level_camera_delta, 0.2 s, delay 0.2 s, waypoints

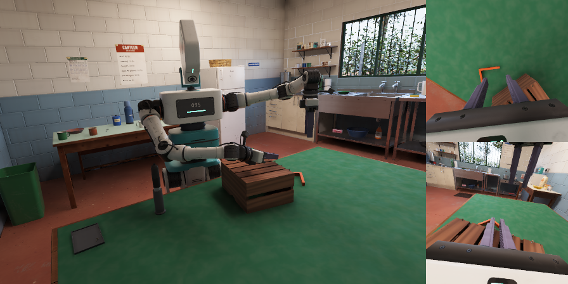R 268 381 1079, 81 28 52, 54 0 -84, 14. L 439 287 1113, 0 100 0, -20 0 -98, 53. Base. Camera 555, -1 26 96, 100 5 0

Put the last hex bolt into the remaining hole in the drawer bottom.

R465447440486498513503 L499500500500499500500 B500500500
